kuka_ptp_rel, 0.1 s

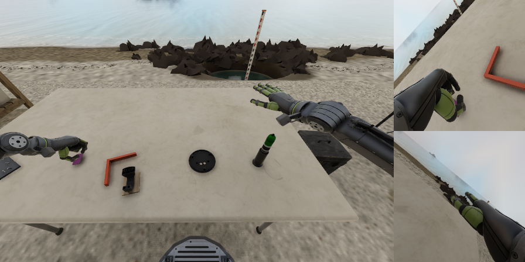R joints 54 69 -50 115 44 -42 40, 561 -271 241, 48 14 -87, 84 22 50, 49, tips 69 87 87, 34 146 93, 6 157 98, -23 148 93, -49 124 81. L joints 89 85 -109 84 109 -35 -27, 462 516 73, 0 0 -100, -97 26 0, 3, tips 17 -34 106, 18 -60 108, 7 -44 75, -10 -41 66, -21 -39 60. Torso joints 377. Base. Head 0 45. Camera 103 1 588, 71 0 -71, 0 -100 0

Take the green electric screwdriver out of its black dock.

R: PTP_REL {A1 -0.50, A2 1.54, A3 -0.41, A4 -1.56, A5 7.15, A6 3.90, A7 -2.97}
R: GRIP(48.7)
